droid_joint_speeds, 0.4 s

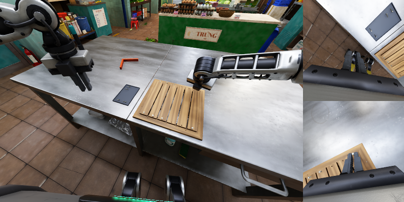R joints 97 35 -113 97 -123 74 -77, 560 -213 820, 50 -29 -82, -52 -86 -1, 6. L joints 104 64 -91 114 -80 97 -114, 390 270 931, 0 0 -100, 25 -97 0, 12. Torso joints 310. Base. Head 4 48. Camera 118 6 1181, 66 5 -75, 8 -100 0

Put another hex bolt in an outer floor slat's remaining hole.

[-0.01, -0.01, 0.00, -0.01, -0.01, -0.01, 0.01, 0.97, 0.00, 0.00, 0.00, 0.00, 0.00, 0.00, 0.00, 0.89, 0.000, 0.000, 0.000, 0.000, 0.00, 0.00]
